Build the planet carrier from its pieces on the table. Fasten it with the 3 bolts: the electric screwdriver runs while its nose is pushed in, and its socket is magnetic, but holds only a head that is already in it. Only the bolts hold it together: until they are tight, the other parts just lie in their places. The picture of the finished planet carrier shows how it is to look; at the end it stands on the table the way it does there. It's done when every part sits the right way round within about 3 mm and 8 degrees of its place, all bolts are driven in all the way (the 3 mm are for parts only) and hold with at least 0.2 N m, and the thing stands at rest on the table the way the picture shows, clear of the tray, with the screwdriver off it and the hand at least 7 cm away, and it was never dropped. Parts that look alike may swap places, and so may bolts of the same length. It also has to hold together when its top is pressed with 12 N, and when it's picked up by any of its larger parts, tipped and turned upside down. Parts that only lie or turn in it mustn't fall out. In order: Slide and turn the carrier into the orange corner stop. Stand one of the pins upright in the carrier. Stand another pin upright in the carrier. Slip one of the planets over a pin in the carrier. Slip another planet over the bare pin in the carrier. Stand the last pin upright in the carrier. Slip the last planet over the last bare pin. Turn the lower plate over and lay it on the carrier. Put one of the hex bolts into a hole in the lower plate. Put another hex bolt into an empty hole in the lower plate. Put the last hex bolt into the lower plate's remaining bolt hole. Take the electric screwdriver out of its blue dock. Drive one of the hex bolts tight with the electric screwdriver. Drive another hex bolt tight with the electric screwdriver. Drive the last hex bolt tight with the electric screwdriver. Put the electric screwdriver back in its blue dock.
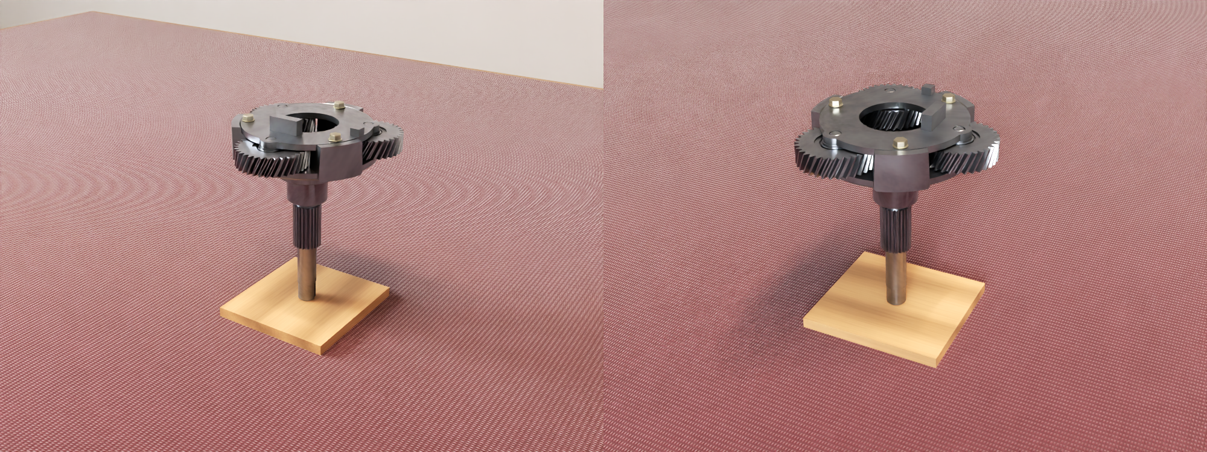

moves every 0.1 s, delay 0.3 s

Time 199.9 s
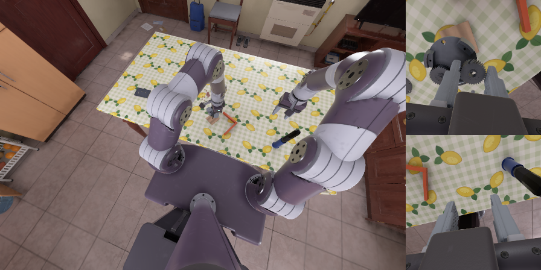C567 R599653342501600501591500458050e577547295 L521691366501600501518501402038e502572337

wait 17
L499502499
L498505500
L498505500
L499503499
L500501499
hold
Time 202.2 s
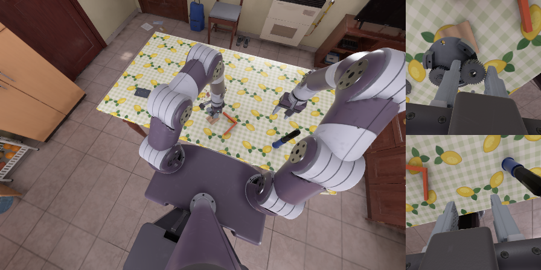C567 R599653342501600501591500458050e577547295 L521693366501600501518501402038e502574338

hold
L499499499
hold
hold
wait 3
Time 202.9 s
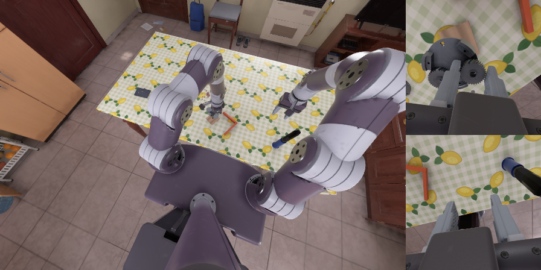C567 R599653342501600501591500458050e577547295 L521694366501600501518501402038e503574338

hold
hold
hold
L499500499
L499501499
L500501499
L500502499
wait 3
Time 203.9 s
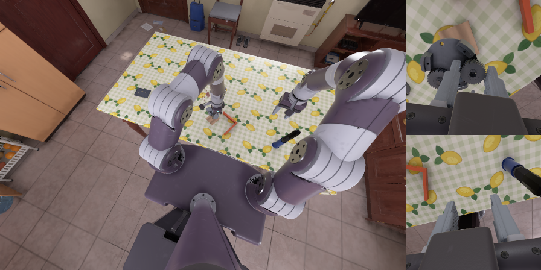C567 R599653342501600501591500458050e577547295 L521695366501600501518501402038e503575338

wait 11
L499500499
L499502499
L499503500
L499503500
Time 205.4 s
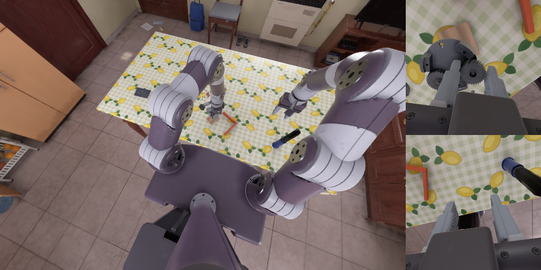C567 R599653342501600501591500458050e577547295 L521695366501600501518501402038e503575338

L500503499
hold
L499501499500500500514
L499501499500500500505
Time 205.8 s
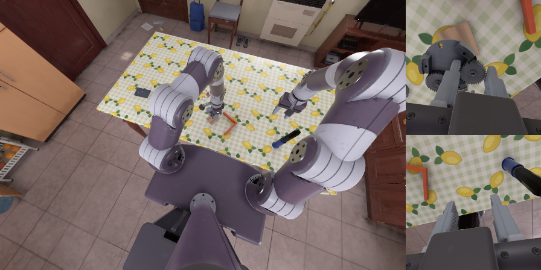C567 R599653342501600501591500458050e577547295 L521697366501600501518501402038e503577339

hold
hold
hold
hold
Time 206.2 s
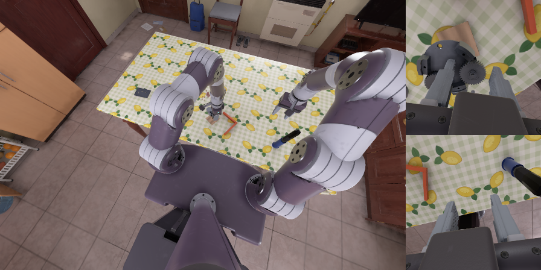C567 R599653342501600501591500458050e577547295 L521697366501600501518501402042e503577339

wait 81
R500499498 L499498500
R501500495500501500500 L499494500
R503502490500503500500 L497490500
R506503485500504500500 L490486500500499500500
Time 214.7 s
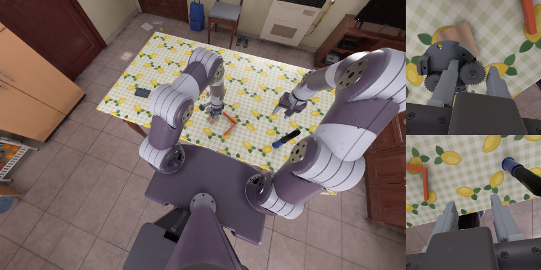C567 R599653342501600501591500458050e577547295 L521697366501600501518501402043e503577339

R509505479500506500496 L481486502499496500500
R513508470500509500500 L468490505499492500500
R515510462500512500493 L457493507500489501500
R518511457500515499500 L451494509500487501500
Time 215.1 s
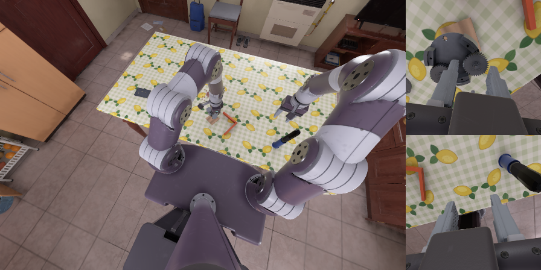C567 R602655336501600501588500453049e579546293 L516692367501600501521500402043e499572338

R520513456500517499495 L449495509500485501500
R521515456499518500500 L448495509500483501500
R523517458499519500496 L448495509500482501500
R526521462499520499500 L448495509500481501500
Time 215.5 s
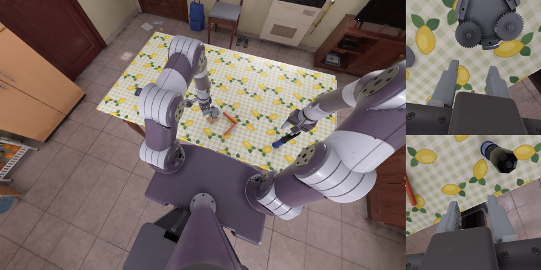C567 R610660319501600502576500435037e585545286 L497689370501600500539500408043e487569341

R529525467499521499495 L448496508500481501500
R532528474499521499500 L449495508500482501500
R534530478500521499500 L449495508500483501500
R535532482500520499500 L449495507500484501500
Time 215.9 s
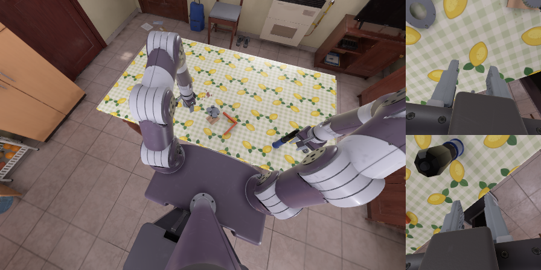C567 R622669303501600501554500416028e596549282 L475687374501600500562500422043e472567343

R535534484499520499500 L450495507501485501500
R536534486499520499500 L456496507501488501500
R536534486500520499500 L465497506500491501500
R536534486500519498500 L477497503500494501500
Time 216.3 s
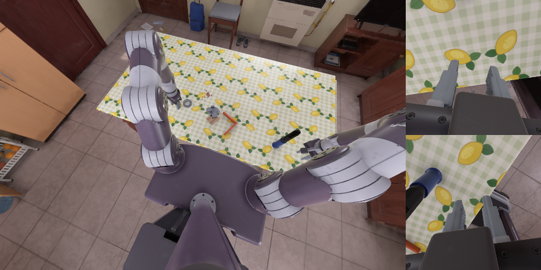C567 R636683295501600500526500403028e610562280 L453685378501600501579500439043e458567343

R536534485500517498500 L486498502500497501500
R535534485500516499500 L493499500
R533532487500515499500
R527528490500511499500
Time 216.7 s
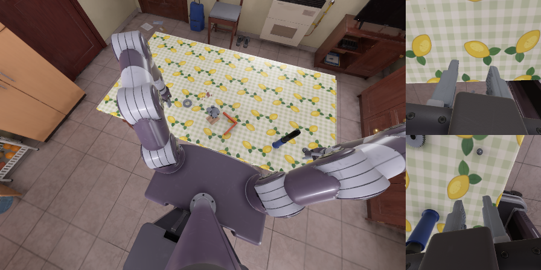C567 R652698289501600500498500400028e622578277 L442685379501600501585500447043e451568343

R519523493500508498500
R509517496
R503511499500501499500
hold
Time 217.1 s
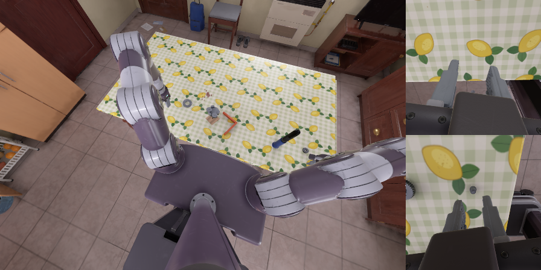C567 R663711285501600500480500402028e629593274 L441685380500600501585500447043e451568343

R500500500
hold
hold
hold
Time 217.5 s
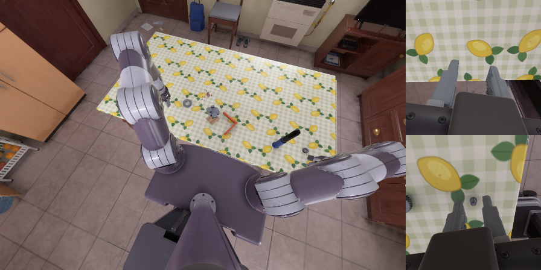C567 R664714285501600500480500402028e630596274 L442685380500600501585500447043e451568343

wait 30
R499500499500500500497
R500503499
R500507500
R500510500500500500497
R499512500
R499510500
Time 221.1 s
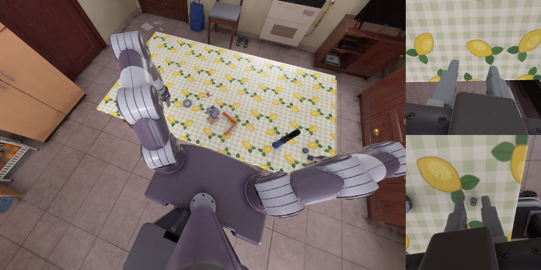C567 R664715284501600499480500402025e630598274 L442685380500600501585500447043e451568343

R499507500
R499503500
R499501499
hold
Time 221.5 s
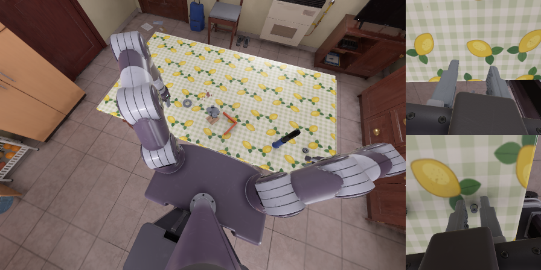C567 R664720285501600499480500402022e630602274 L442685380500600501585500447043e451568343

R499499499500500499478
hold
hold
R500499500
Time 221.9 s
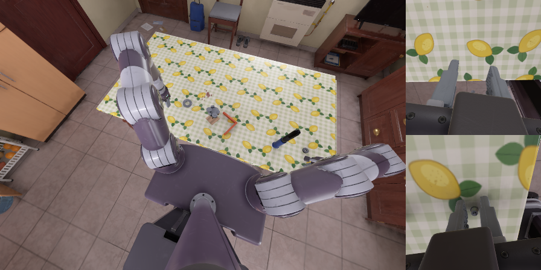C567 R664721285501600499480500402020e630602274 L442685380500600501585500447043e451568343

hold
R500497499
R499495499
R499493499
R499490499
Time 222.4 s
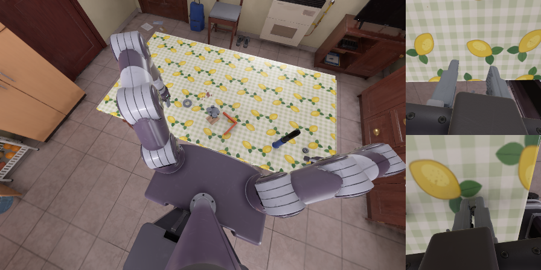C567 R664721285502600499480500402009e630602274 L442685380500600501585500447043e451568343

R500488499
R499489499
R499493500
R499497500
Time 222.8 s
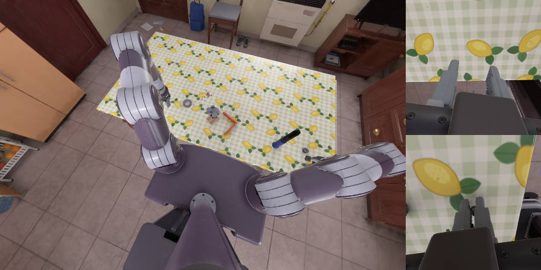C567 R664717285502600499480500402009e630599274 L442685380500600501585500447043e451568343

hold
hold
hold
hold
hold
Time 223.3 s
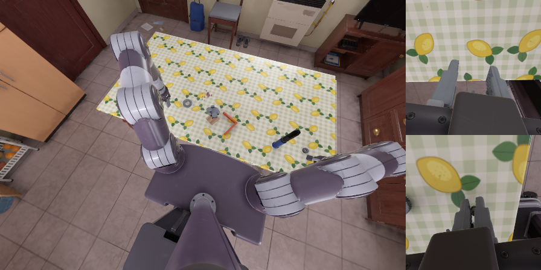C567 R664716285502600499480500402009e630597274 L442685380500600501585500447043e451568343

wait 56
R498497499
R497493500
R490492502500499500500
R481493503500497501500
R471493506500495501500
R461493509500494500500
